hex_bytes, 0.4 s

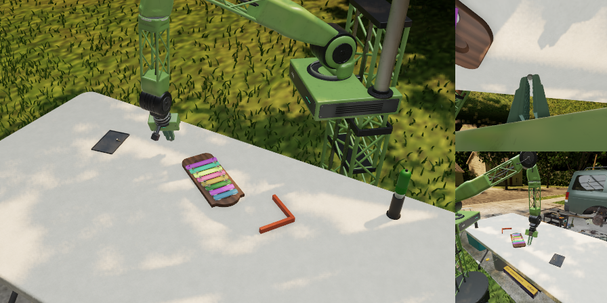R -214 1058 1533, 14 92 36, -99 10 11, 8. Base. Camera 1123, 1 59 81, 100 -1 0

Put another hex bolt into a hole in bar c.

8B562B7E97789864C5FFC800800800
